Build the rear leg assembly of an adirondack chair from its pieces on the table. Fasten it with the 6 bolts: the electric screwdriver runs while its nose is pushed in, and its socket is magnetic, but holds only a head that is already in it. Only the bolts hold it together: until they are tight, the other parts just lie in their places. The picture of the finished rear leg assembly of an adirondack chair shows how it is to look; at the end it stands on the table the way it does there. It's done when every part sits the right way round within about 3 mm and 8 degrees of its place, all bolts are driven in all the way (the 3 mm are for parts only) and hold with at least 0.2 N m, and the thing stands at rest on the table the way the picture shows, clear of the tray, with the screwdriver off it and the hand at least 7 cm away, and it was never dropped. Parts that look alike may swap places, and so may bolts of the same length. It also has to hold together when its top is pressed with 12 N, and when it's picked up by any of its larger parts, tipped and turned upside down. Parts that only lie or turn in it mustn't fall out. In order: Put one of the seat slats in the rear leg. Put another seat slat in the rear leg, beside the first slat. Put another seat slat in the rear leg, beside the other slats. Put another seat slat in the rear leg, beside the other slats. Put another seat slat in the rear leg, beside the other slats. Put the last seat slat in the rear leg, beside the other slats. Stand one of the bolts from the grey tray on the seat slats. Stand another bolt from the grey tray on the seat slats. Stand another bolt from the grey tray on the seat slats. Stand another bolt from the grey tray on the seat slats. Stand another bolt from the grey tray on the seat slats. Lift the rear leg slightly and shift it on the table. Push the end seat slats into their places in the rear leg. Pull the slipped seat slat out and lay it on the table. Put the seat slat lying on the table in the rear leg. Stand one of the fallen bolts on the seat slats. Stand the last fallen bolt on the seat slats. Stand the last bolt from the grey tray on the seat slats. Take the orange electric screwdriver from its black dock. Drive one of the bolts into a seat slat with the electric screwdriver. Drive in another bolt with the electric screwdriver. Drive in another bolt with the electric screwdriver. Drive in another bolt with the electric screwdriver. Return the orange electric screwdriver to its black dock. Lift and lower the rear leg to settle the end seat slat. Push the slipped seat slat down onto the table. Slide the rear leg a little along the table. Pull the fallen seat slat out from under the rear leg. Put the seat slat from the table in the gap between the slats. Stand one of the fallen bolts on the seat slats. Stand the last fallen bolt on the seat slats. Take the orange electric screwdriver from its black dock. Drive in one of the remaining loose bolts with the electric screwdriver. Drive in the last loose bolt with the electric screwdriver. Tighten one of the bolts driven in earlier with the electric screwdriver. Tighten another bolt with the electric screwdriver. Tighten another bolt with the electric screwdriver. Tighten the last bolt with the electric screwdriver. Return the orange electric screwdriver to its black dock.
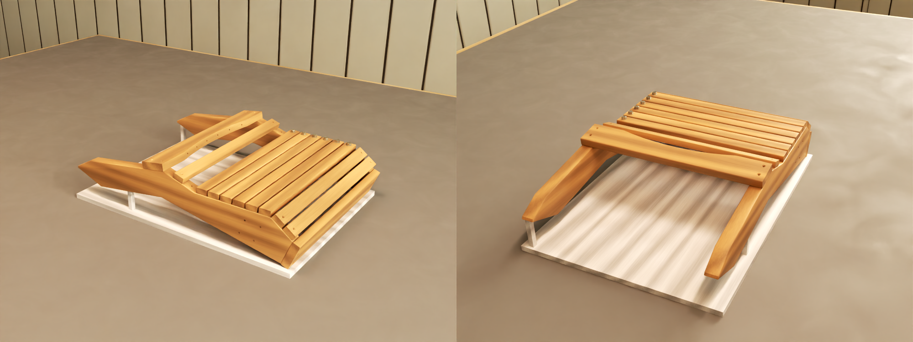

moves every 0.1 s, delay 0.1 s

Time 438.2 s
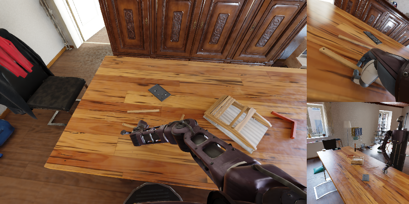C554 R480689338479597516533492594004t515526590i515548591m505536556r492534550l483533546e530604293 E496553

Rr500500498l500501498
Rr500501498
Rm500501499
Rm500501499l500501499
Rr499501499
hold
R500498500
R500494500r500501500l500501500
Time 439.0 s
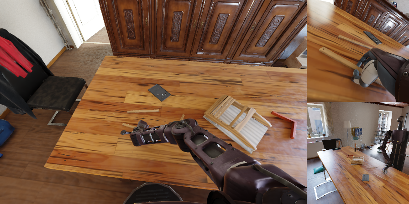C554 R480689338479597516533492594005t515526590i515548591m505537553r491535547l482535543e530604293 E496553

R499484500
R499473500
R499462499
R499457498e518477520
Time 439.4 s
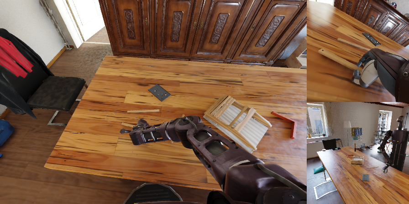C554 R480683338479597516533492594005t514526590i515548592m505537553r492536547l482536543e534602296 E496553

R499456498
R500456500
R500457500e513477515
R500457500
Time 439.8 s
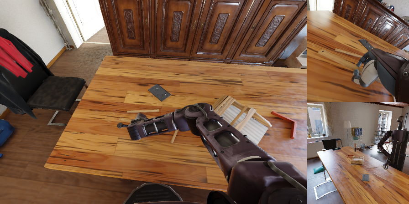C554 R480667337479596516533492594004t514526590i515548592m505537553r492536547l482536543e541593303 E496553

R499461499
R498467499e505479510
R499479499
R499489500
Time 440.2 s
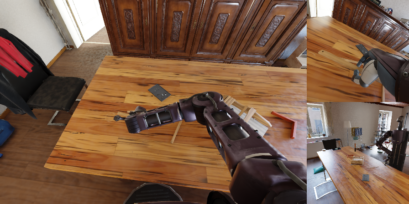C554 R480651337479596516533492594004t514526590i515548592m505537553r492536547l482536543e544585308 E496553

hold
hold
hold
Rt501506498
